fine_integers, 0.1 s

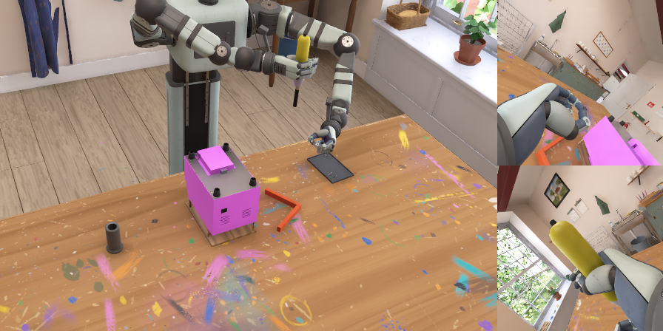R 554 150 482, 2 100 5, 100 -2 1, 0, tips 12 46 97, 17 38 103, 4 33 100, -10 35 100. L 591 156 220, 13 -99 4, -99 -13 0, 0, tips 15 -35 90, 16 -45 91, 5 -38 53, -8 -36 47. Base. Camera 1753 -579 1218, -71 32 -63, 37 93 7
55440,14990,48198,-11785,-11671,-12501,0,1155,4637,9701,1741,3755,10273,413,3280,10042,-975,3550,10010,59060,15579,21961,12763,-11228,13281,0,1488,-3460,8954,1589,-4500,9094,525,-3765,5298,-838,-3634,4665,0,0,0

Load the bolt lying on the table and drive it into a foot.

55417,14988,48255,-11818,-11709,-12482,40,1657,6321,8630,1541,2151,9368,463,3158,9960,-949,3444,9960,58900,15527,22413,12595,-10784,13695,0,1606,-3934,8747,1690,-3993,8777,526,-3744,5335,-834,-3565,4712,2,11,-3
